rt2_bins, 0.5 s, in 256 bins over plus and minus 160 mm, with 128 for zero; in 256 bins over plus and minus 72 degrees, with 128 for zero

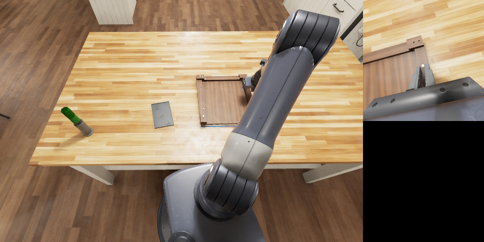R 538 -344 805, 50 -14 -86, -18 -98 5, 11. Base. Camera 7 137 1481, 50 -11 -86, -22 -98 0

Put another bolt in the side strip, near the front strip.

0 128 131 134 128 128 129 230 128 128 128
